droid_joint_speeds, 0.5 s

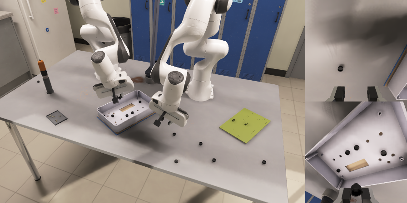R joints 12 16 25 127 12 47 -1, 453 -17 154, -28 14 -95, 45 -86 -25, 16. L joints -10 10 18 141 12 34 -15, 516 280 122, -11 -16 -98, -21 -96 18, 33. Camera 1345 541 880, -75 -30 -59, -37 93 -1

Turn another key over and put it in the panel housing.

[0.41, 0.25, -0.31, -0.04, -0.92, -0.36, 0.47, 0.99, 0.17, 0.18, -0.31, 0.27, -0.64, -0.60, 0.38, 0.65]
